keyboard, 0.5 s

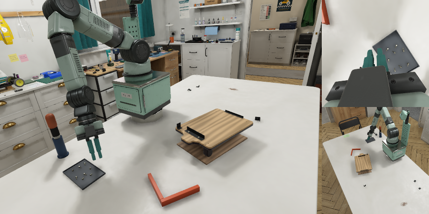R -272 439 581, 18 91 -38, -90 0 -43, 12. Camera 517, -3 41 91, 100 8 0

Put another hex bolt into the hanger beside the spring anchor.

> a71 f34 s32
